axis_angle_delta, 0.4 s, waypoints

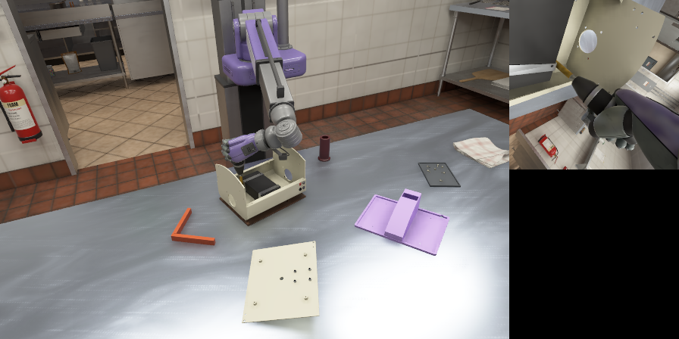R 555 -304 164, -92 -33 -20, 37 -89 -26, 0, tips 37 65 102, 19 31 75, 6 29 74, -8 26 68, -19 28 64. Base. Camera 1535 -523 711, -81 26 -53, 34 94 -6

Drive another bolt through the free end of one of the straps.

position: 0.1 0.1 0.3; rotation: -0.42 0.91 0.04 0.6; thumb: -0.3 1.0 -0.7; index: 0.0 -0.1 -2.3; middle: 0.0 0.0 -0.1; ring: 0.0 0.3 -1.5; little: 0.2 0.1 0.0
base: 0.0 0.0 0.0
